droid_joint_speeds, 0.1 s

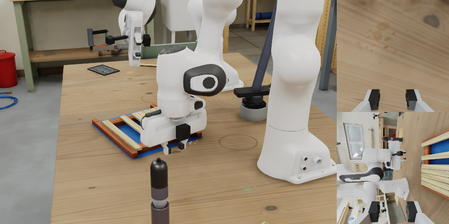R joints 20 -9 -6 157 94 71 -61, 406 -102 260, 0 97 -23, 7 -23 -97, 36. L joints 22 0 -13 170 -3 10 -56, 369 311 77, 0 1 -100, -93 -38 0, 36. Camera 587 1299 625, -18 -90 -40, -98 21 -2

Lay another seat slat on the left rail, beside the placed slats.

[0.16, 0.27, 0.09, -0.03, 0.54, 0.38, 1.02, 0.56, -0.38, 0.01, -0.36, 0.02, -0.04, -0.04, -0.70, 0.56]
